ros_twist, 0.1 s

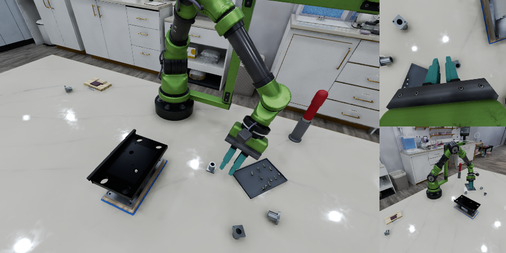R 266 298 74, 35 -23 -91, -13 -97 20, 18. Camera 607 294 500, -70 -25 -67, -38 92 6

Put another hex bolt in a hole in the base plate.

twist: {linear: {x: -0.061, y: 0.106, z: -0.028}, angular: {x: 0.26, y: 0.51, z: 0.35}}
gripper: {position: 0.018}
